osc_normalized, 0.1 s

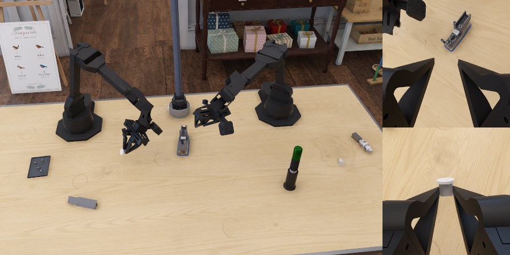R 313 -241 66, 21 -48 -85, -90 -43 2, 18. L 339 59 192, -26 -42 -87, -44 85 -28, 37. Camera 1480 -94 1152, -76 8 -64, 10 99 0

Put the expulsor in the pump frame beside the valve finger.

[0.014, 0.058, 0.054, -0.092, -0.012, 0.151, 0.60, 0.028, -0.026, 0.081, -0.102, 0.064, 0.120, -0.12]
